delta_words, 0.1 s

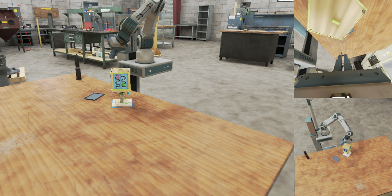R -199 206 1233, -51 75 42, -75 -15 -65, 6. Base. Camera 1231, 0 35 94, 100 0 0

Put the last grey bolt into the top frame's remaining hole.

R right 50 down 4 near 4 tipaway 2 cw 4 tipleft 8 close 1 B500500500
